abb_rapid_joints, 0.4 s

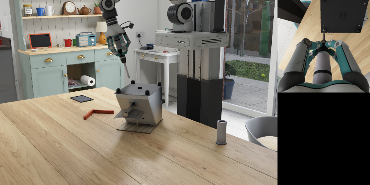R joints 6 18 119 12 55 4, 461 -1 352, -18 18 -97, 93 -29 -23, 25, tips 0 -21 146, 19 -7 147, 12 16 146, -12 16 147, -20 -7 147. Torso joints 835. Base. Camera 1339 1481 571, -54 -81 -24, -83 56 -2
MoveAbsJ [6.2,17.7,119.4,11.7,55.2,4.1], vmax, fine, tool0;
g_MoveTo 24.8;
Set_thumb [0.0,-21.4,145.9];
Set_index [19.1,-6.6,146.9];
Set_middle [11.7,15.8,146.0];
Set_ring [-12.1,16.1,146.5];
Set_little [-20.3,-6.7,146.8];
Set_torso [834.8];
Set_base [0.0,0.0,0.0];

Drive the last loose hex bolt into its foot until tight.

MoveAbsJ [5.3,17.5,121.2,13.2,53.9,3.7], vmax, fine, tool0;
g_MoveTo 9.7;
Set_thumb [-3.0,-2.4,134.9];
Set_index [-7.8,2.3,129.8];
Set_middle [-2.2,-2.2,132.0];
Set_ring [2.9,-7.9,128.5];
Set_little [8.6,1.5,127.8];
Set_base [-0.2,0.0,0.0];
